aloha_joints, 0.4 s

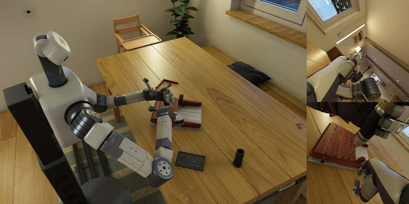R joints 39 46 -54 111 37 -65 34, 535 -163 69, 1 0 -100, 93 36 1, 6, tips 18 32 106, 18 62 107, 6 44 74, -10 40 66, -21 39 60. L joints 30 4 -32 76 129 -53 -10, 516 -119 258, -52 -82 24, -84 45 -29, 0, tips 68 -94 80, 22 -49 87, 5 -45 83, -11 -42 79, -29 -46 75. Torso joints 682. Base. Camera -34 -925 1037, 39 67 -63, 83 -55 -7
[0.520, 0.071, -0.565, 1.320, 2.245, -0.926, -0.171, 0.00, 0.068, -0.094, 0.080, 0.022, -0.049, 0.087, 0.005, -0.045, 0.083, -0.011, -0.042, 0.079, -0.029, -0.046, 0.075, 0.675, 0.799, -0.940, 1.944, 0.645, -1.139, 0.600, 0.06, 0.018, 0.032, 0.106, 0.018, 0.062, 0.107, 0.006, 0.044, 0.074, -0.010, 0.040, 0.066, -0.021, 0.039, 0.060, 0.682, 0.000, 0.000, 0.000]

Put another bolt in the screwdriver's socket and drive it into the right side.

[0.528, 0.083, -0.577, 1.345, 2.247, -0.901, -0.145, 0.00, 0.065, -0.095, 0.080, 0.022, -0.048, 0.083, 0.005, -0.044, 0.078, -0.011, -0.042, 0.076, -0.029, -0.045, 0.074, 0.692, 0.813, -0.933, 1.957, 0.685, -1.151, 0.577, 0.07, 0.018, 0.032, 0.106, 0.019, 0.062, 0.107, 0.006, 0.044, 0.074, -0.010, 0.040, 0.066, -0.021, 0.039, 0.060, 0.681, 0.000, 0.000, 0.000]
